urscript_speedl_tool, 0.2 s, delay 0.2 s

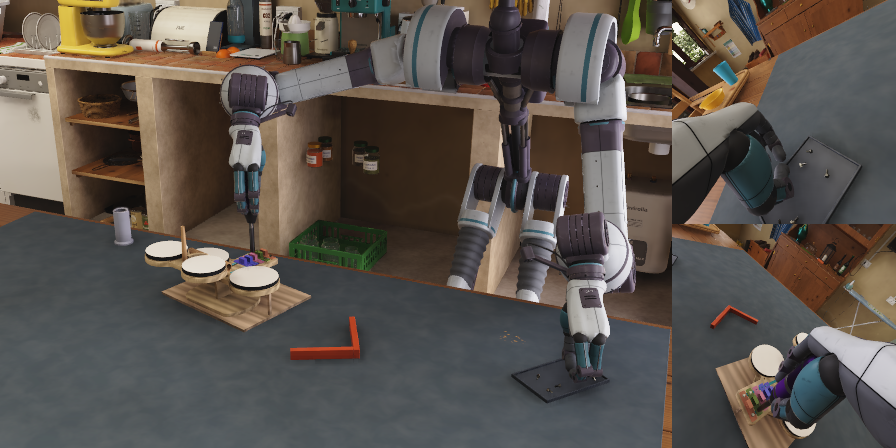R -184 592 1629, 1 100 0, -11 0 -99, 25, tips 23 36 153, 33 80 154, 9 81 154. L 427 758 1198, -3 100 -3, -4 3 100, 0, tips 24 -45 133, 27 -72 135, 8 -54 93. Base. Camera 1547, 0 37 93, 100 0 0

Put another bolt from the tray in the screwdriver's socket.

speedl(in_tool([-0.004, 0.003, 0.005, 0.00, 0.00, 0.00]), a=5) # right
rq_move(234) # right
set_thumb([0.000, 0.000, 0.000]) # right
set_index([0.000, 0.000, 0.000]) # right
set_middle([0.000, 0.000, 0.000]) # right
speedl(in_tool([0.000, 0.000, 0.000, 0.00, 0.00, 0.00]), a=5) # left
rq_move(255) # left
set_thumb([0.000, 0.000, 0.000]) # left
set_index([0.000, 0.000, 0.000]) # left
set_middle([0.000, 0.000, 0.000]) # left
set_base([0.000, 0.000, 0.00])
